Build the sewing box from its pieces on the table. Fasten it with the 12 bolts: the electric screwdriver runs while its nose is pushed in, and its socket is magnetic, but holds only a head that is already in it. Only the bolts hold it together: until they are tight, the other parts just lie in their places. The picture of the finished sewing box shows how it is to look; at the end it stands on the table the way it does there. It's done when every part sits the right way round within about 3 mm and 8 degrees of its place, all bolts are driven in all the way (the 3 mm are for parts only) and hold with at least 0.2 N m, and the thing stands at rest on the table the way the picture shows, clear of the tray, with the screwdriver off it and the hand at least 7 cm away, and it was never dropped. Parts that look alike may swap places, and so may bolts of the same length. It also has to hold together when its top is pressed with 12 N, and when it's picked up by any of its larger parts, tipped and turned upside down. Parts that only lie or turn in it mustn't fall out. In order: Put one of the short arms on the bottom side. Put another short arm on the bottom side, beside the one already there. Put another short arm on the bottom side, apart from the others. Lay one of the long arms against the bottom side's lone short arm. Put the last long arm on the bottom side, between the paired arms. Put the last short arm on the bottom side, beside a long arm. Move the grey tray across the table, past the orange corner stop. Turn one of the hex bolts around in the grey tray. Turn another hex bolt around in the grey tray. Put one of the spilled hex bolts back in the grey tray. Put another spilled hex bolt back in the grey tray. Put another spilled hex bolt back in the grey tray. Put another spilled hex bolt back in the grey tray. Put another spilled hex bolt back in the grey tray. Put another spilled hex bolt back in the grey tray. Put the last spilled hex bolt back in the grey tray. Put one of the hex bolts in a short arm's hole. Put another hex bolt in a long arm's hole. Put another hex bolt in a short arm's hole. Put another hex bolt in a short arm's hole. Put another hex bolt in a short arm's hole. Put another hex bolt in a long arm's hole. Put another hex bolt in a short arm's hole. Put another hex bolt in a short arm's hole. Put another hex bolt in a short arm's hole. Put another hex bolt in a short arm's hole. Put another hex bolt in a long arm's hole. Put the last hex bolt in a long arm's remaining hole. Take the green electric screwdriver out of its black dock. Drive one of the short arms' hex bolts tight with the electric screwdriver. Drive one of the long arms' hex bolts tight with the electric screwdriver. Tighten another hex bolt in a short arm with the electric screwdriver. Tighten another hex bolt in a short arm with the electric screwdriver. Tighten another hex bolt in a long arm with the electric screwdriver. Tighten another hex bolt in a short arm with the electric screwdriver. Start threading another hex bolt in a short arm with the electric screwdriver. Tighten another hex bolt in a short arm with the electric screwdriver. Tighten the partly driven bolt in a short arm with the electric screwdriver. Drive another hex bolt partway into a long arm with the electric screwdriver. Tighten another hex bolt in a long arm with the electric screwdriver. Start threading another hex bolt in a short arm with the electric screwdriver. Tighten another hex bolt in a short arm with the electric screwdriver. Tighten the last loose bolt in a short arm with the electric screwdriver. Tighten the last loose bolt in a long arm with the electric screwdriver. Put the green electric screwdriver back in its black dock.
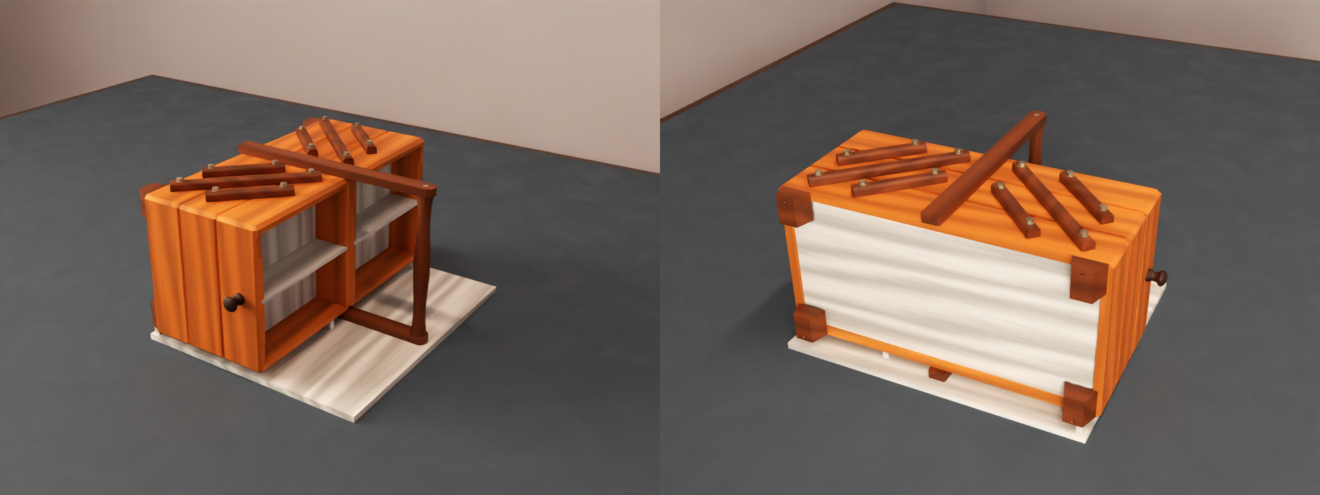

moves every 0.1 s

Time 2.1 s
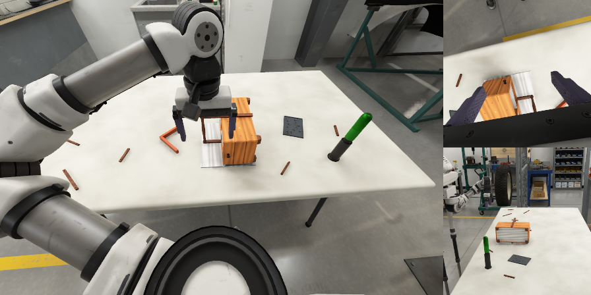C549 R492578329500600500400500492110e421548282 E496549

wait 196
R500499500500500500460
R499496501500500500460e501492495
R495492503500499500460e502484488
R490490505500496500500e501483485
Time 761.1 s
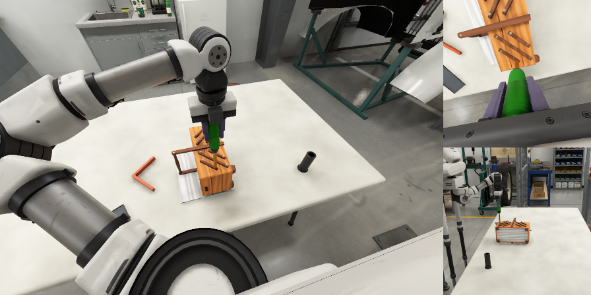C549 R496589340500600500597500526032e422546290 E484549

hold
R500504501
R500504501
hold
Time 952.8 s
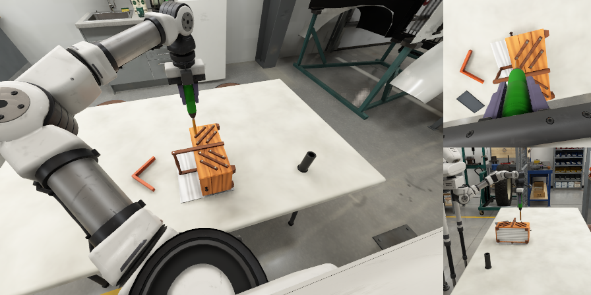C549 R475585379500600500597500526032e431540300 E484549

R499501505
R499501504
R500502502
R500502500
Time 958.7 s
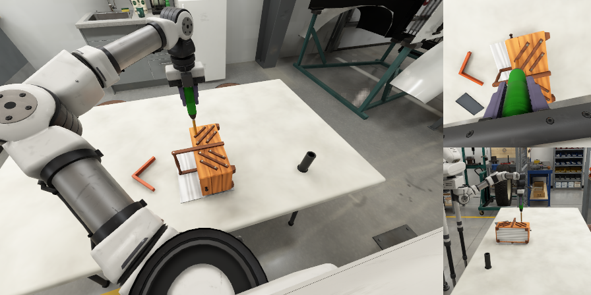C549 R474587380501600500597499526032e431542302 E484549

R500496500
R500493500
R500492499
R500494499
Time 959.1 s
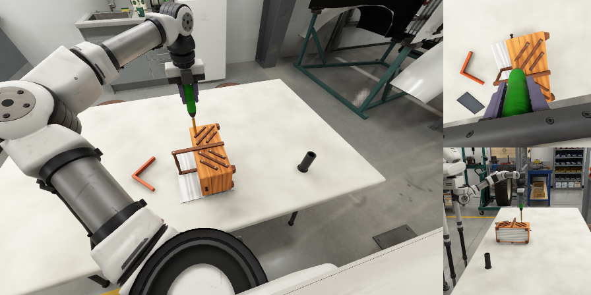C549 R474585380500600500597500526032e432541301 E484549

hold
hold
hold
hold
hold
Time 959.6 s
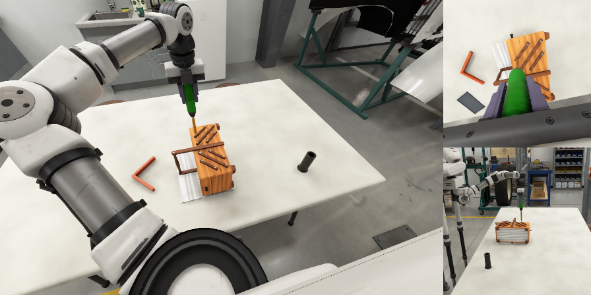C549 R474585380500600500597500526032e432541301 E484549

hold
hold
hold
hold
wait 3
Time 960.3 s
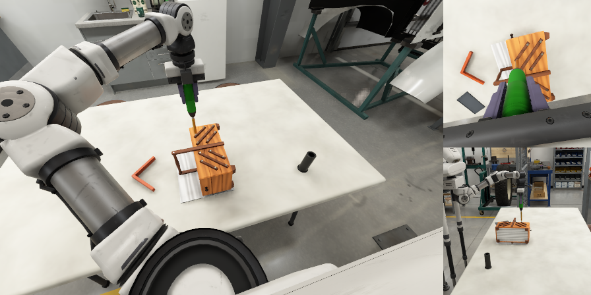C549 R474585380500600500597500526032e432541301 E484549

hold
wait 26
R500498500
R500496499
R500495498
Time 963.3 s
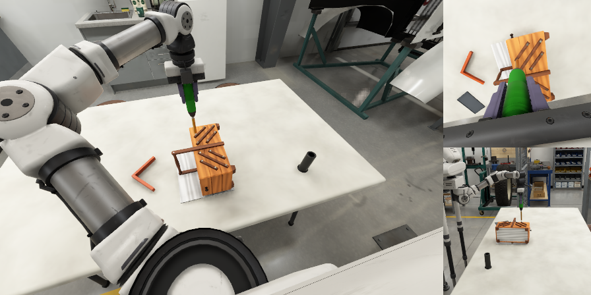C549 R474585380500600500597500526032e432540301 E484549

R501496494
R502498493
R502500494
R501501497
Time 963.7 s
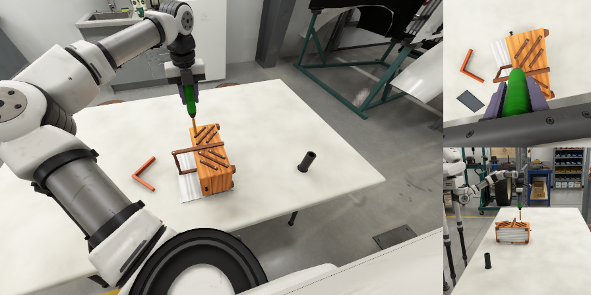C549 R475584378500600500597500526032e431540300 E484549

hold
hold
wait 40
R498499501
R493500505
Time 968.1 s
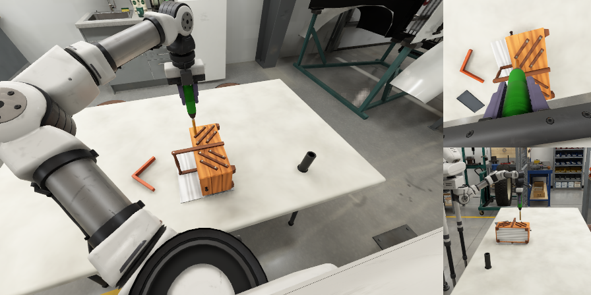C549 R474585378500600500597500526032e431540300 E484549

R489500507
R488500508
R491501506
R496504503
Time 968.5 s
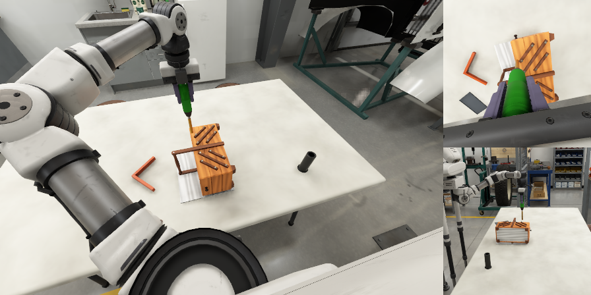C549 R470586381500600500597500526032e431541300 E484549

R499506501
R500507500
R500507500
R500507500
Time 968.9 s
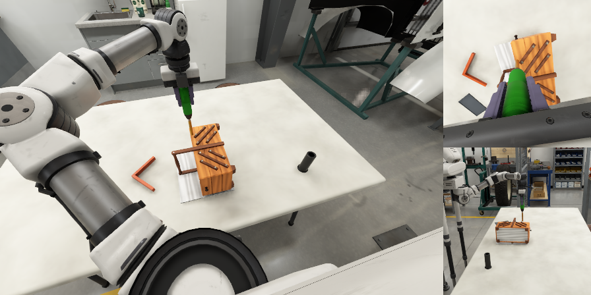C549 R470589381500600500597500526032e430542301 E484549

R501506500
R501503499
R502500499
R502498499
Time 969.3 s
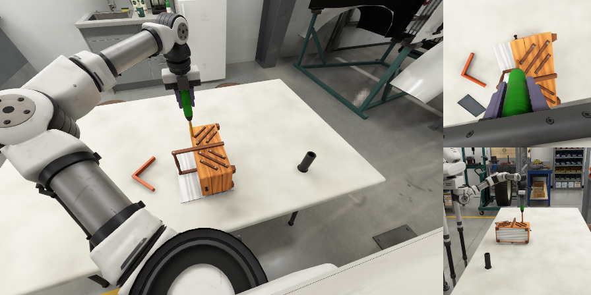C549 R470590381500600500597500526032e430543301 E484549

R502498499
hold
R500499499
hold
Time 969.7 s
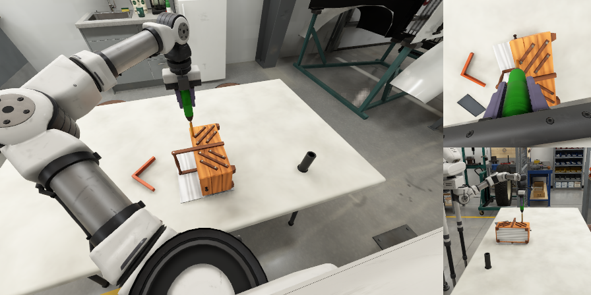C549 R471590380500600500597500526032e430543300 E484549

R501499499
hold
R501498500
R501498500
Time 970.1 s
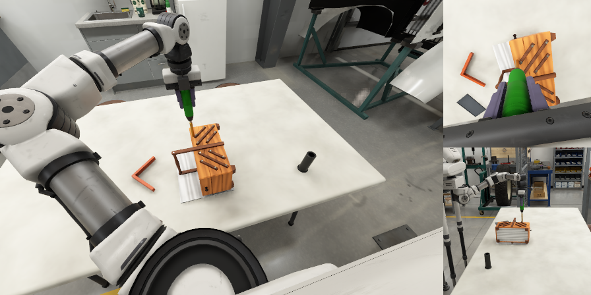C549 R471590380500600500597500526032e430543300 E484549

hold
hold
hold
hold
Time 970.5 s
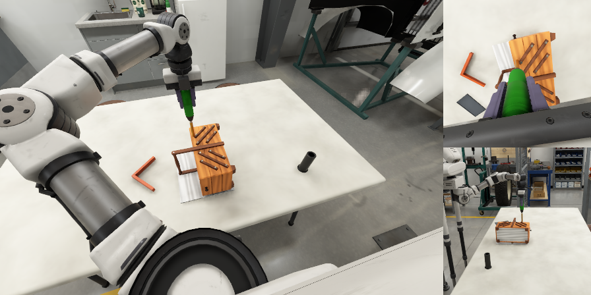C549 R471590380500600500597500526032e430543301 E484549

hold
hold
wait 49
R499499500
R498498501
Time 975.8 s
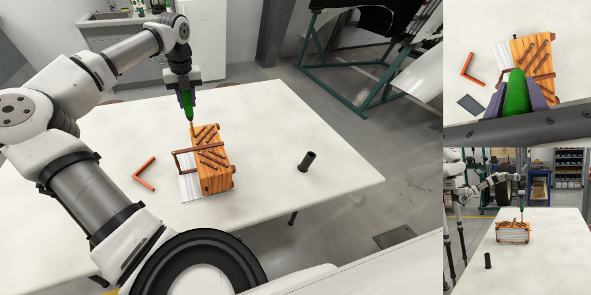C549 R471590380500600500597500526032e430543301 E484549

R498493501
R499489500
R500486499
R500487499
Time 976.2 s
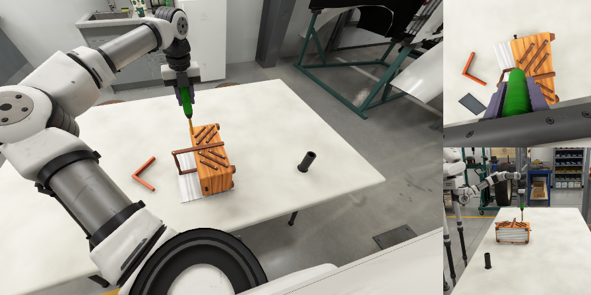C549 R471587381500600500597500526032e431542300 E484549

R500492500
hold
hold
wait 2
R501498499
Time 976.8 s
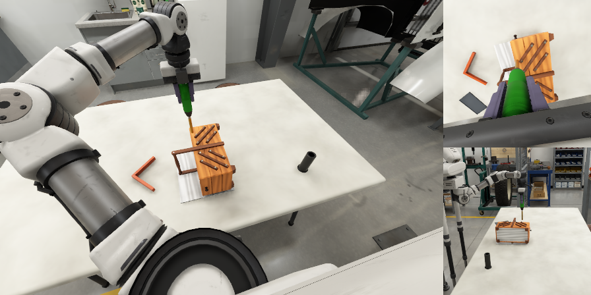C549 R471585381500600500597500526032e431541300 E484549

R502497499
R504495497
R508496494
R510498493
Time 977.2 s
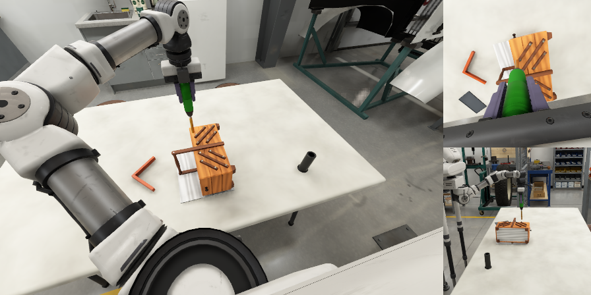C549 R472584379500600500597500526032e431540300 E484549

R509500494
R505501497
hold
hold
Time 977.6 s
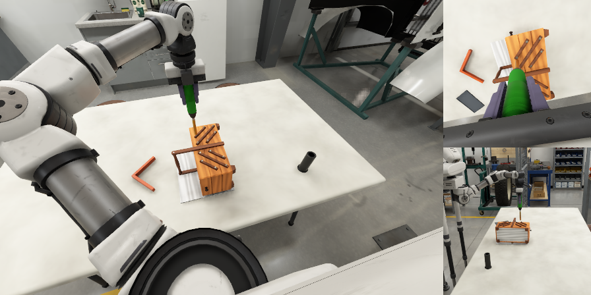C549 R475585378500600500597500526032e431540300 E484549

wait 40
R500499501
R500501503
R500502505
R499502505
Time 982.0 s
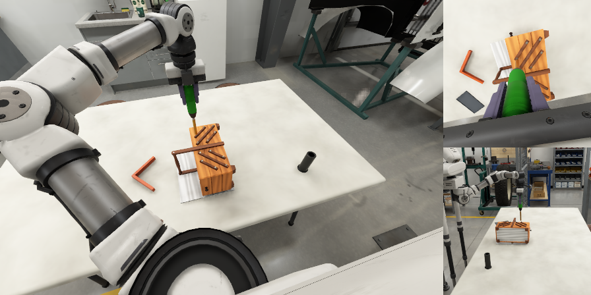C549 R475585379500600500597500526032e432540301 E484549

R499501504
R499501502
R500501500
hold
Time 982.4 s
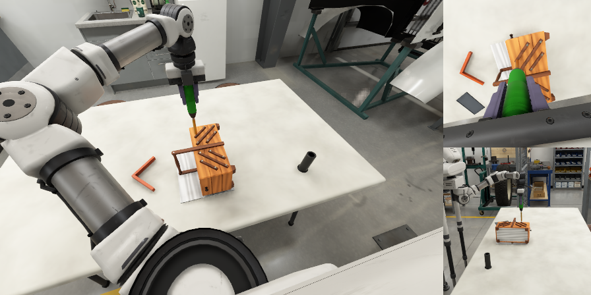C549 R474586380500600500597500526032e432541301 E484549

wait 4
R500499500
R500500500
R500501500
R500501500
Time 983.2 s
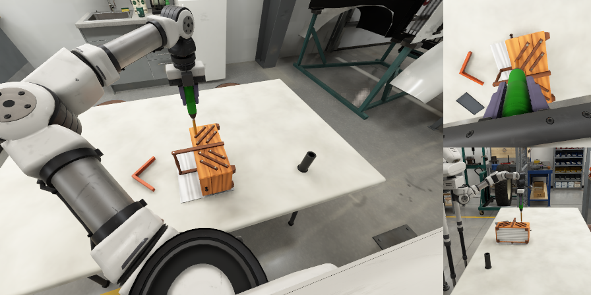C549 R474587380500600500597500526032e432541301 E484549

hold
R500500500
hold
hold
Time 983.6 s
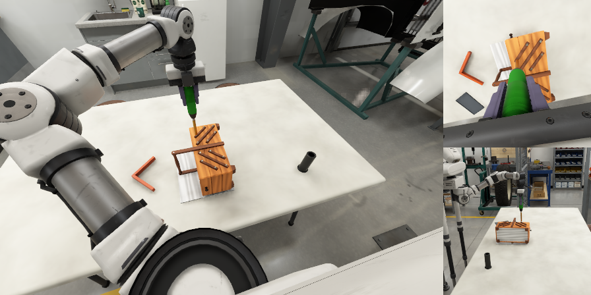C549 R474587380501600500597499526032e432541301 E484549

R500500500
hold
hold
hold
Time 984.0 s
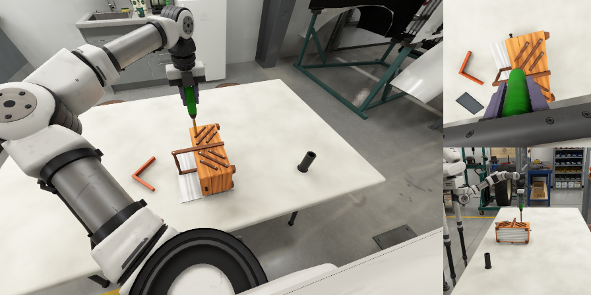C549 R474587380501600500597499526032e432541301 E484549

hold
hold
hold
hold
hold
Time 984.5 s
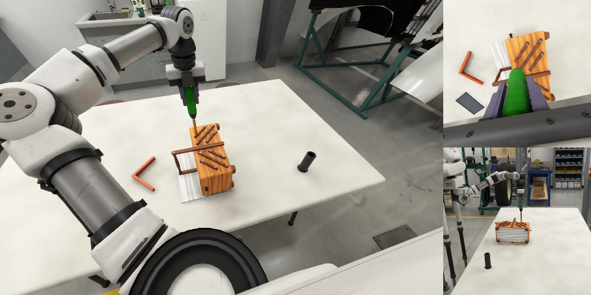C549 R474587380501600500597499526032e432541301 E484549

hold
hold
hold
hold
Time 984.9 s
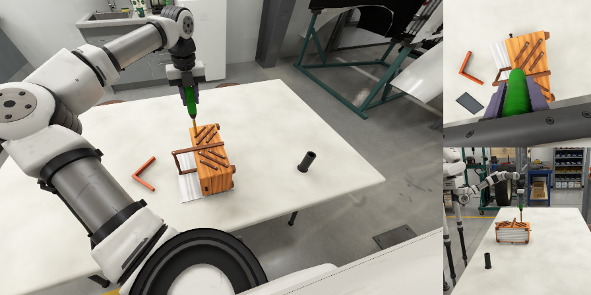C549 R474587380501600500597499526032e432541301 E484549

hold
hold
hold
hold
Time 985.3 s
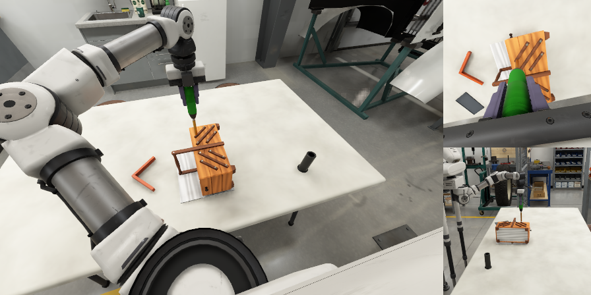C549 R474587380501600500597499526032e432541301 E484549

hold
hold
hold
hold
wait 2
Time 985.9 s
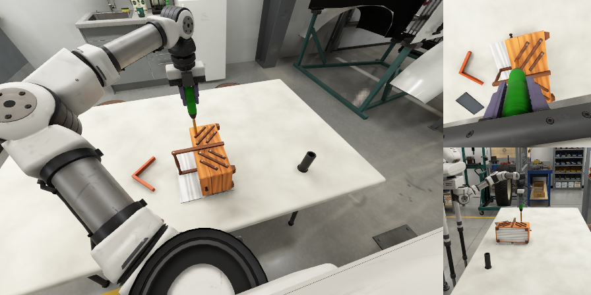C549 R474587380501600500597499526032e432541301 E484549

hold
hold
hold
hold
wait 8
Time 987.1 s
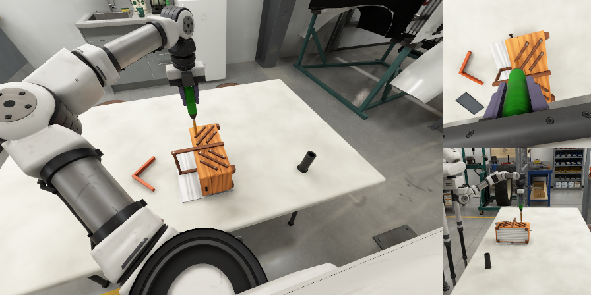C549 R474587380501600500597499526032e432541301 E484549

hold
hold
hold
hold
R499500501
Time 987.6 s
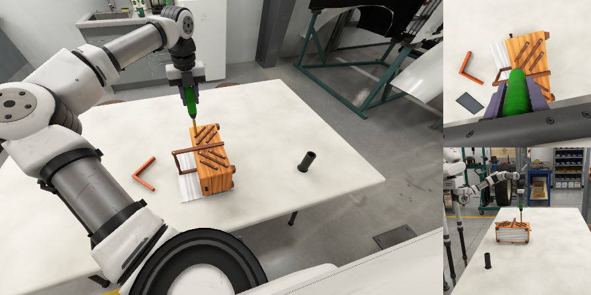C549 R474587380501600500597499526032e432541301 E484549

hold
R499501500
hold
hold
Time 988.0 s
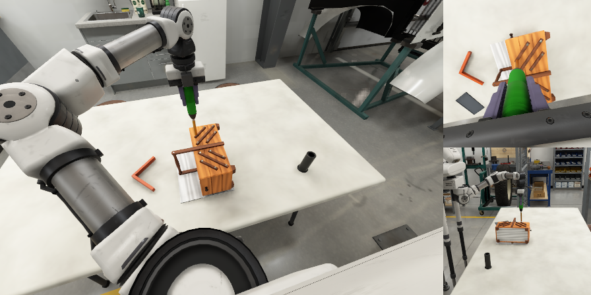C549 R474587380500600500597500526032e431541301 E484549

hold
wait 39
R500500500
hold
R500501500
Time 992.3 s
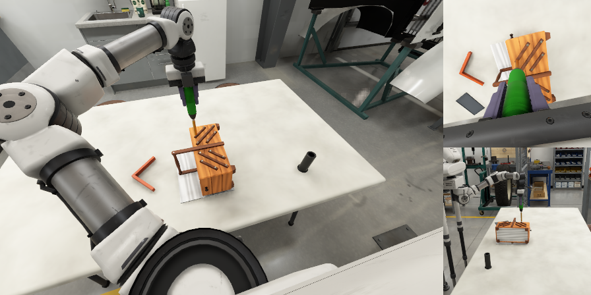C549 R474588380500600500597500526032e431541301 E484549

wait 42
R500502500
R500503500
hold
hold
hold
hold
hold
hold
hold
hold
hold
hold
hold
hold
R500503500
hold
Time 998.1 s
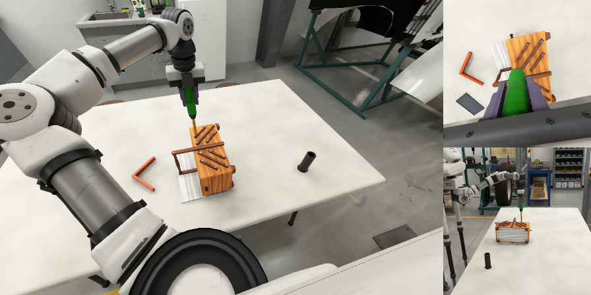C549 R474588380500600500597500526032e431542301 E484549

R500504501
R500504501
R500504501500500500490
R500502501500500500490
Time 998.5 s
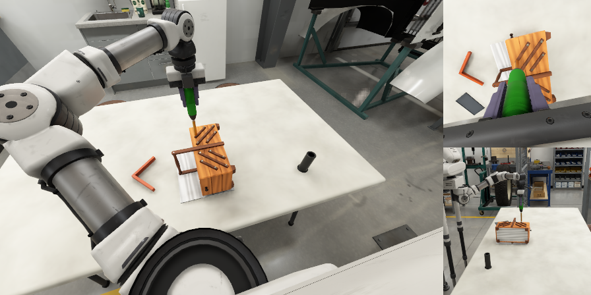C549 R474588380500600500597500526032e431542302 E484549

R500502500500500500490
R499503500500500500490
R498503500
hold
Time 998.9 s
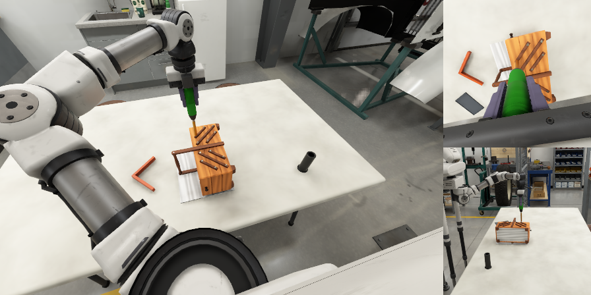C549 R474589380500600500596500526032e431542302 E484549

hold
hold
hold
hold
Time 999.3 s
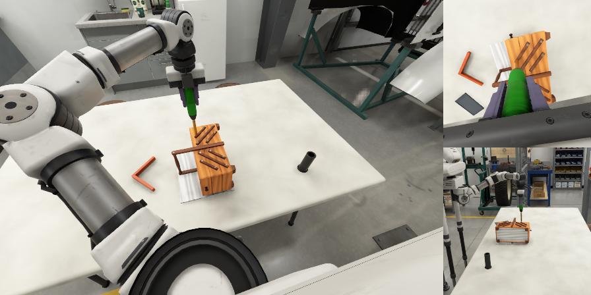C549 R474588380501600500597499526032e431542302 E484549

hold
hold
hold
hold
